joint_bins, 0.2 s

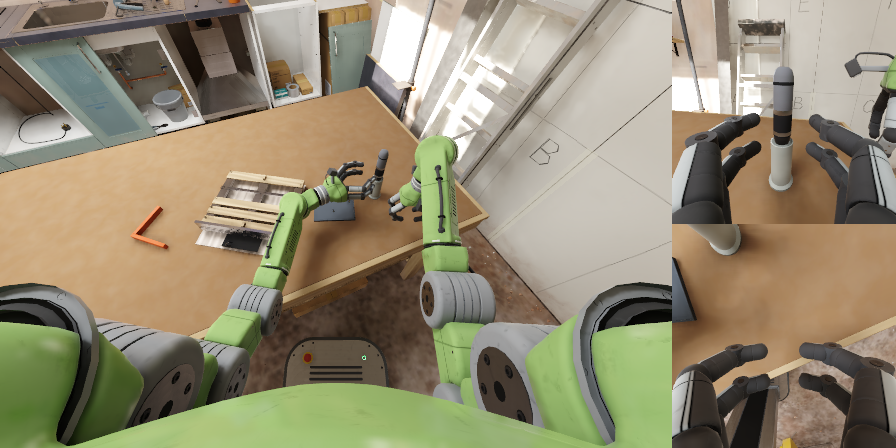R joints 3 -17 94 31 51 -135 139, 510 -224 850, 2 0 -100, -4 -100 0, 30, tips 18 -23 131, 18 23 131, -18 23 131, -18 -23 131. L joints -10 2 34 55 105 -59 17, 638 -98 894, 49 -87 0, -87 -49 1, 54, tips 18 35 147, 18 -35 146, -18 -35 146, -18 35 146. Torso joints 624. Base. Head 0 58. Camera 102 0 1456, 53 0 -85, 0 -100 0

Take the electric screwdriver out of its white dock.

128 128 128 128 128 128 128 61 128 128 128 128 128 128 128 128 128 128 128 128 125 132 127 125 125 131 128 91 128 128 128 128 128 128 128 128 128 128 128 128 128 128 128 128 128 128
